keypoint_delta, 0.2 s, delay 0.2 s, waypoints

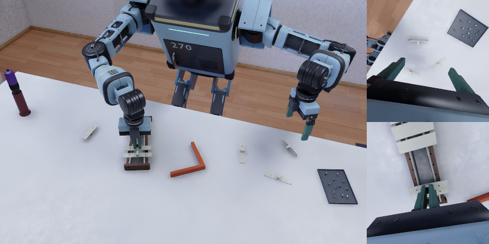R -171 909 889, 0 100 1, 100 0 4, 7. L 389 782 863, 0 100 0, 19 1 -98, 110. Base. Camera 965, 0 67 75, 100 0 0

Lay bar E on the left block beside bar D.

R500503500507500500493500500 L500500500 B500500500
